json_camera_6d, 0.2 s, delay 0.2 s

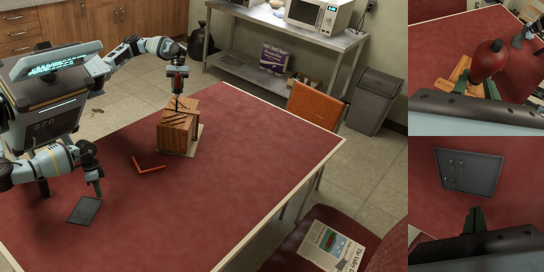R -439 243 1480, 15 92 37, -19 -34 92, 2. L -133 -227 1754, -1 98 -18, -99 -2 -11, 33. Base. Camera 1174, 8 -80 -59
{"right": {"position": [-0.439, 0.243, 1.480], "rotation": [-0.970, 0.210, -0.119, -0.187, -0.342, 0.921], "gripper": 0.002}, "left": {"position": [-0.133, -0.227, 1.754], "rotation": [0.108, -0.178, -0.978, -0.994, -0.025, -0.106], "gripper": 0.033}, "base": [0.000, 0.000, 0.000]}

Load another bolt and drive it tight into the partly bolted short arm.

{"right": {"position": [-0.364, 0.213, 1.479], "rotation": [-0.674, 0.464, -0.575, -0.563, 0.182, 0.806], "gripper": 0.000}, "left": {"position": [-0.131, -0.226, 1.754], "rotation": [0.111, -0.175, -0.978, -0.994, -0.029, -0.108], "gripper": 0.023}, "base": [0.000, 0.000, 0.000]}
